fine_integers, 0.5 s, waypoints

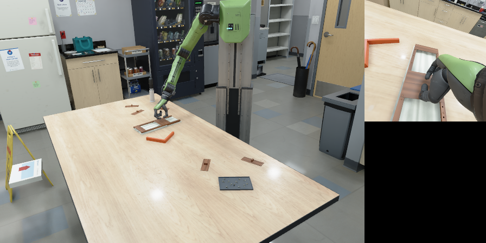R 227 -460 38, 19 24 -95, 61 -79 -8, 6, tips 18 32 107, 18 62 108, 6 43 74, -10 40 66. Base. Camera 1897 158 778, -88 -25 -40, -26 97 -4
22729,-45998,3768,-27960,-9345,-3889,572,1754,3184,10670,1820,6172,10821,633,4339,7373,-986,4024,6574,0,0,0

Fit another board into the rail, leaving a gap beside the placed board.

24252,-47208,3824,-29217,-3053,-3432,420,1739,3173,10507,1901,5712,10624,637,4341,6805,-985,4029,6013,1,0,-2
